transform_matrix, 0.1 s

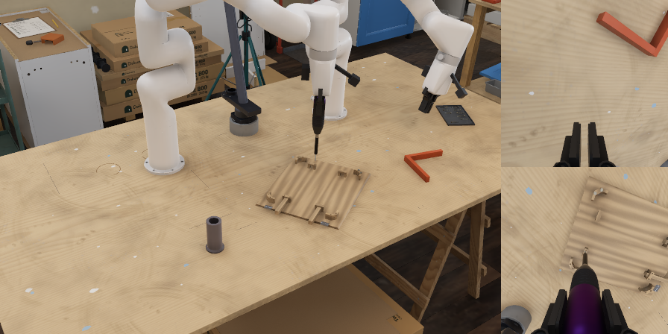R 340 48 227, -1 1 -100, 78 -63 -1, 35. L 357 490 115, -3 -35 -94, 16 -93 34, 7. Camera 1516 -924 983, -71 45 -54, 53 85 0
right matrix: 0.626 0.780 -0.009 0.340 0.780 -0.626 0.007 0.048 0.000 -0.011 -1.000 0.227; gripper: 0.035
left matrix: 0.986 0.162 -0.027 0.357 0.142 -0.926 -0.349 0.490 -0.082 0.340 -0.937 0.115; gripper: 0.007

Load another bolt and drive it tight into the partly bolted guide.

right matrix: 0.626 0.780 -0.009 0.340 0.780 -0.626 0.007 0.048 0.000 -0.011 -1.000 0.228; gripper: 0.000
left matrix: 0.923 0.379 -0.067 0.342 0.341 -0.887 -0.311 0.542 -0.178 0.264 -0.948 0.112; gripper: 0.009
